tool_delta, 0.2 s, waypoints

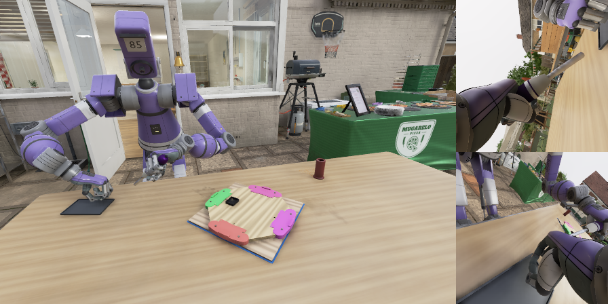R -503 452 684, 9 99 -10, 89 -4 45, 0, tips 18 39 106, 20 52 108, 7 44 66, -10 42 59. L -247 328 604, 14 53 -84, 68 56 47, 0, tips 35 -64 102, 20 -37 68, 6 -36 68, -9 -33 62. Base. Camera 464, -1 36 93, 100 3 0

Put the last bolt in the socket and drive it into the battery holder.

R500486492504480481501t501503499i500497498m500500501r500499500 L531464499500500500500t499498499i501493490m499490491r499489492 B500500500
